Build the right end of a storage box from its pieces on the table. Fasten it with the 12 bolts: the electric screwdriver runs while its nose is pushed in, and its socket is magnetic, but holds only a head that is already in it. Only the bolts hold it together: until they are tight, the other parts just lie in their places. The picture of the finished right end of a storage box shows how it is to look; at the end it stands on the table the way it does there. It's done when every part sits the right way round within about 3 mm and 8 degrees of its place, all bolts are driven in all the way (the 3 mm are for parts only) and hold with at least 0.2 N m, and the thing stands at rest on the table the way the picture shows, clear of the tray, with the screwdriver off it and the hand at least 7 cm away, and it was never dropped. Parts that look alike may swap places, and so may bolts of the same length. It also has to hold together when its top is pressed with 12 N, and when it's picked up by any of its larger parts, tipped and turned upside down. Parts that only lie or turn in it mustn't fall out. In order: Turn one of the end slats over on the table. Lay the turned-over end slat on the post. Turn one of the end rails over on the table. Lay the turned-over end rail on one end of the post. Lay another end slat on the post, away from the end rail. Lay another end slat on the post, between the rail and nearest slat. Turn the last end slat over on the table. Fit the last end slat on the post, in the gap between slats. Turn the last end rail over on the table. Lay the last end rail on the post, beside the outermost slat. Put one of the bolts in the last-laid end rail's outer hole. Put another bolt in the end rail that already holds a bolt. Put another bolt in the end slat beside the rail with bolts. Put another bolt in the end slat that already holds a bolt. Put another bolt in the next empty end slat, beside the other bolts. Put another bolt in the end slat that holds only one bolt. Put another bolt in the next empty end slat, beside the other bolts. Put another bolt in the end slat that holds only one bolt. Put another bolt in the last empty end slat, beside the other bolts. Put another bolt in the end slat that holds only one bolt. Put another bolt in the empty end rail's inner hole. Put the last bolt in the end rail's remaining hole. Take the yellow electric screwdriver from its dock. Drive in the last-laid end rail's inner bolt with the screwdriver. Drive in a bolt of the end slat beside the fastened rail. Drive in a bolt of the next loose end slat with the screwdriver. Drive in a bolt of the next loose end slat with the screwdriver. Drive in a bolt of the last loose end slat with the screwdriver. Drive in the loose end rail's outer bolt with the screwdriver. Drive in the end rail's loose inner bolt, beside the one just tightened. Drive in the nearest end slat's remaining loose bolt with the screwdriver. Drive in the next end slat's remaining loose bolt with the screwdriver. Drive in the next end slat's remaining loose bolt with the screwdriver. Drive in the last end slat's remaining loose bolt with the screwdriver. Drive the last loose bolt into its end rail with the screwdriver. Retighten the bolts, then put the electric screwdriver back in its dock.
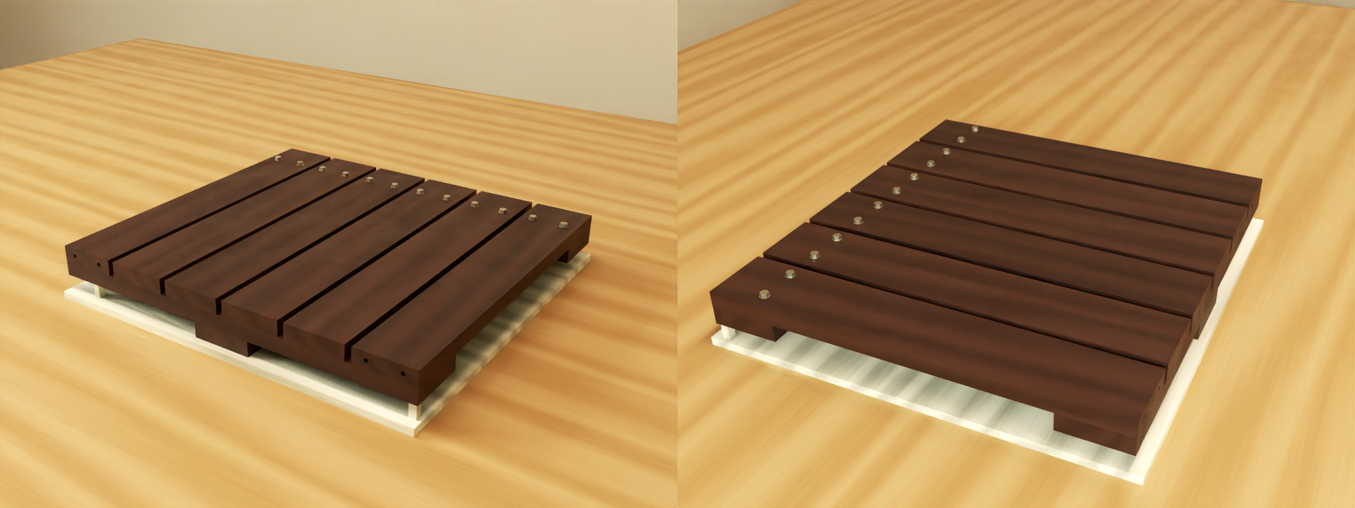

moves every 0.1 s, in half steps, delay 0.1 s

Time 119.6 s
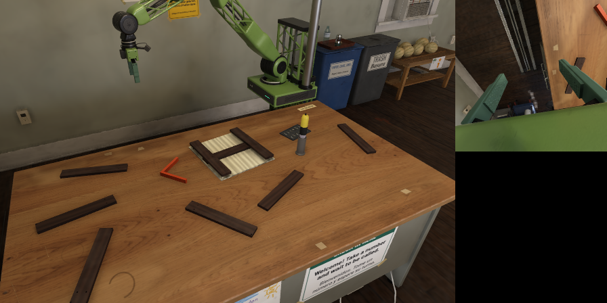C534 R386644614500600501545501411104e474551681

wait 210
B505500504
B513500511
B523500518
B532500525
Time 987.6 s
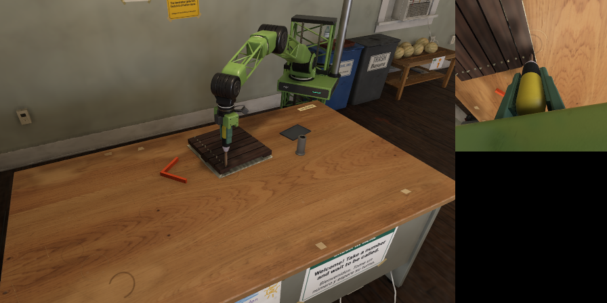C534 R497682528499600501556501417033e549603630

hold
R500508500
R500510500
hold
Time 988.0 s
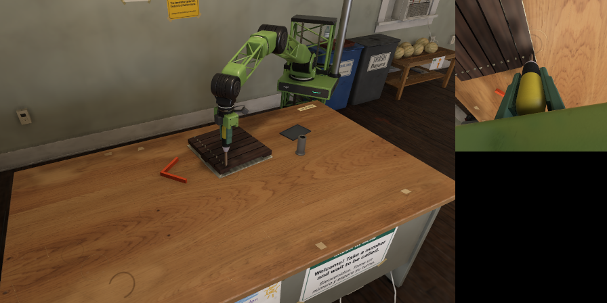C534 R497682528499600501556501417033e549603630

R500510500
hold
R500508500
hold
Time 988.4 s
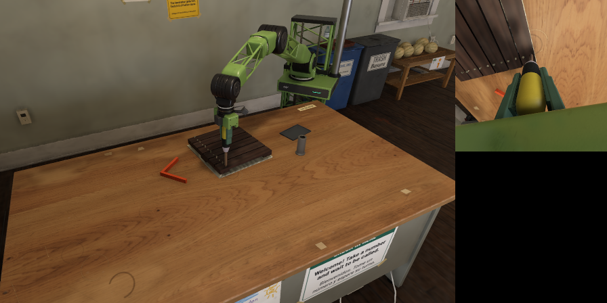C534 R497683528499600501556501417033e549603630

hold
hold
R500508500
R500510500
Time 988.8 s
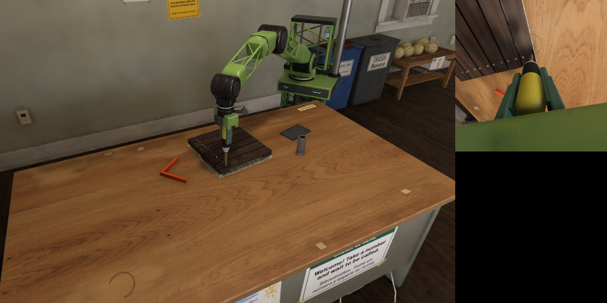C534 R497683528499600501556501417033e549603630

hold
R500510500
R500510500
hold
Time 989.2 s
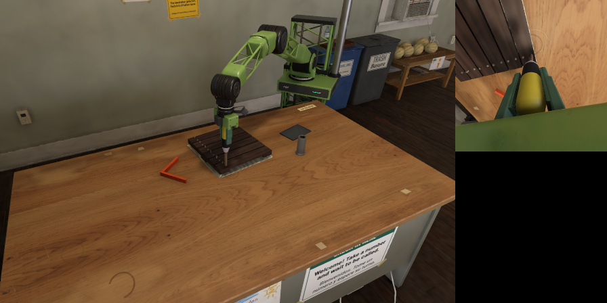C534 R497683528499600501556501417033e549603630

R500510500
R500512500
hold
hold
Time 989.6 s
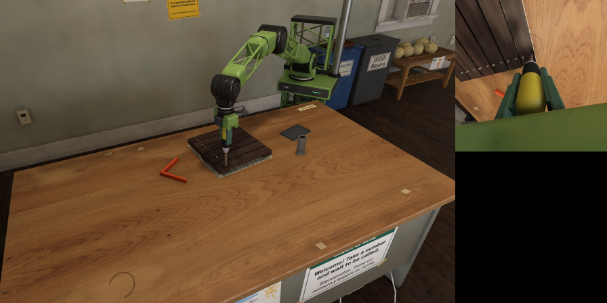C534 R497683528499600501556501417033e549603630

hold
hold
hold
hold
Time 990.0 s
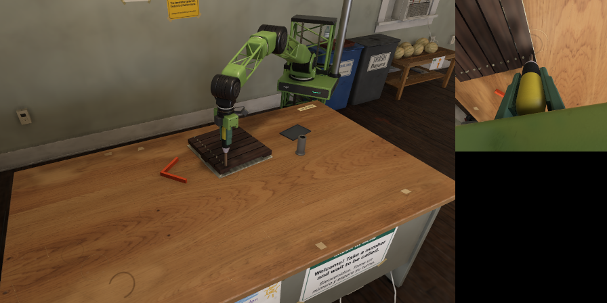C534 R497683528499600501556501417033e549603630

hold
hold
R500510500
hold
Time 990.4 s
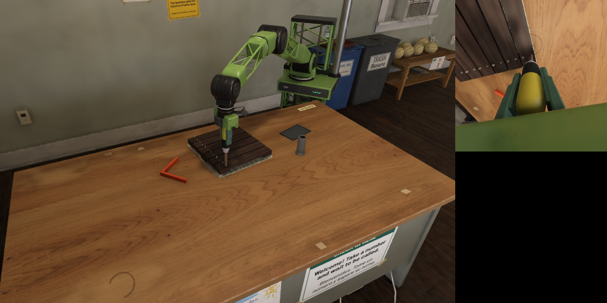C534 R497683528499600501556501417033e549603630

R500510500
hold
R500510500
R500510500
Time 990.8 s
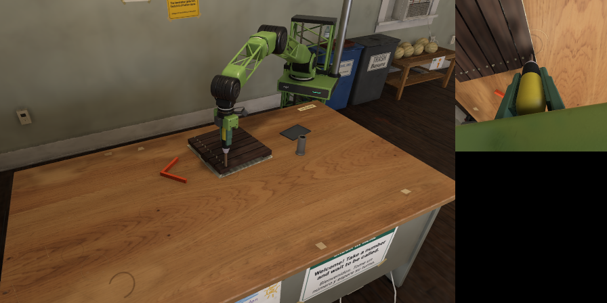C534 R497684528499600501556501417033e549603630

R500510500
R500510500
R500510500
R500512500
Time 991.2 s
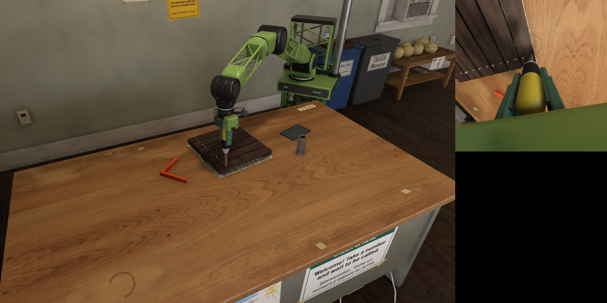C534 R497684528499600501556501417033e549603629

hold
hold
hold
hold
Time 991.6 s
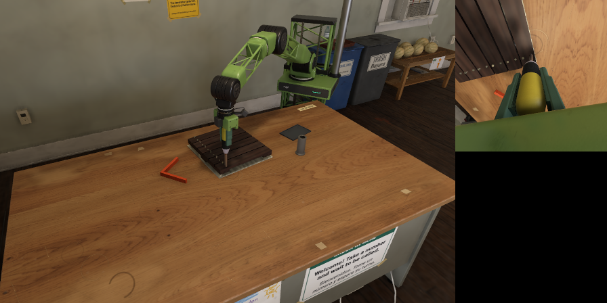C534 R497684528499600501556501417033e549603629

hold
R500512500
hold
hold
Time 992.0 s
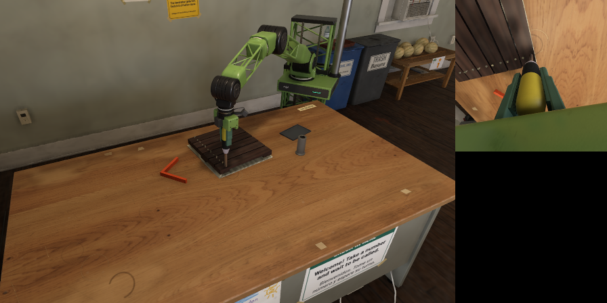C534 R497685528499600501557501418033e549603629

hold
hold
hold
hold
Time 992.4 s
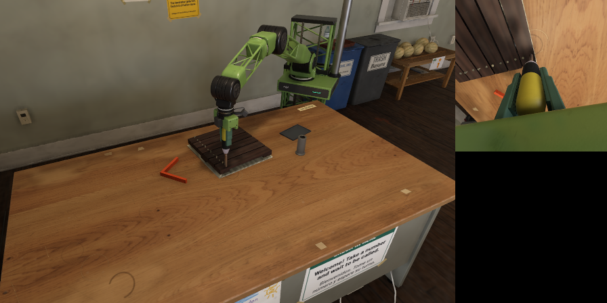C534 R496685528499600500556501417033e549603629

hold
R500514500
hold
R500512500
hold
hold
hold
R500514500
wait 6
R501508502
R501502502
R501496502
R500494500
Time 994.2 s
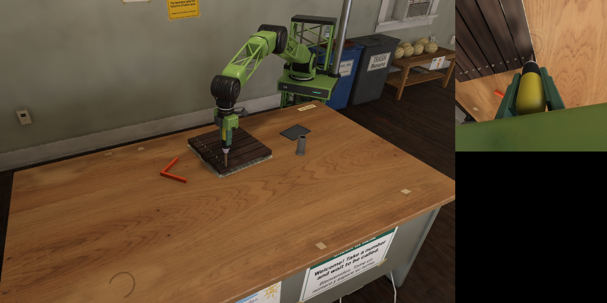C534 R497684528499600500556501417033e549603630

hold
hold
hold
hold
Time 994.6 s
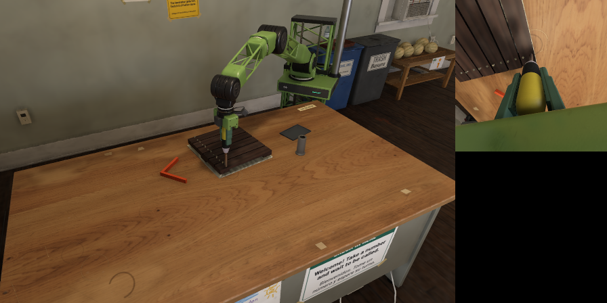C534 R496684528499600500556501417033e549603630

hold
hold
R501498502502500499500
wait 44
R501494502
R499478506
R495464511
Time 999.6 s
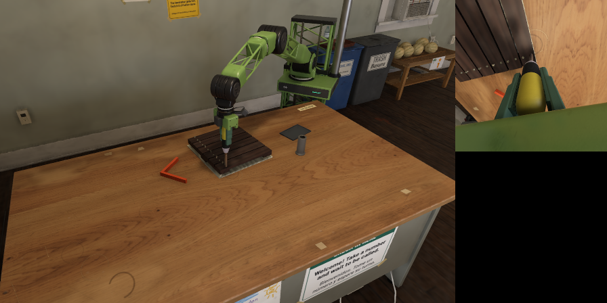C534 R496683528499600501556501417033e549603630

R486474525
R480500531
R486510522
R496510508
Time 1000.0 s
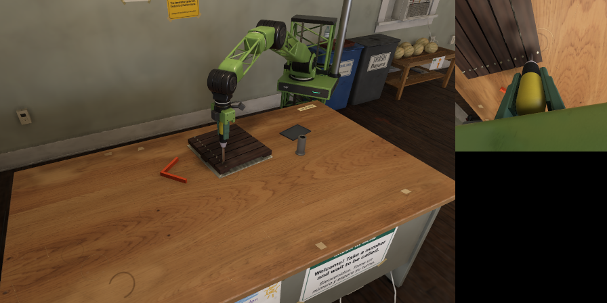C534 R493680533500600501556501417033e547598633

R500510503
R498506501
hold
hold
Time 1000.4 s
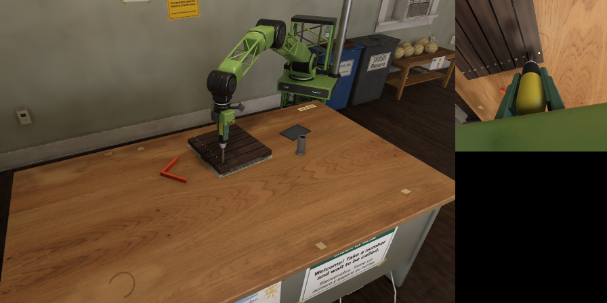C534 R493681534500600501556501417033e547598633

R500504500
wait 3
R500506500
R500510500
hold
R500510500
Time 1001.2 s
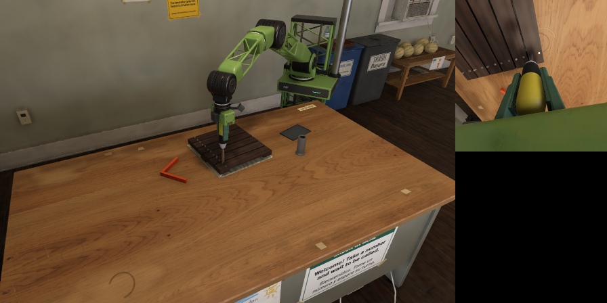C534 R493682534500600501556501417033e547598633

hold
R498510501
R500510503
R501512502
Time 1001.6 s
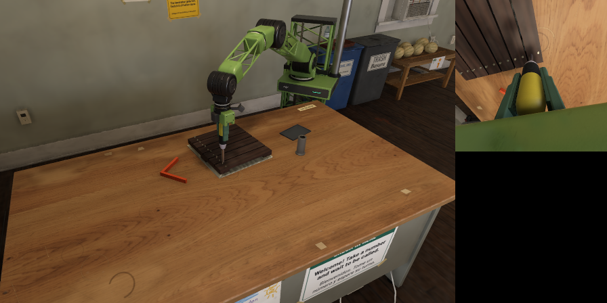C534 R493682533499600500556500417033e547597634

R501512502
hold
hold
hold
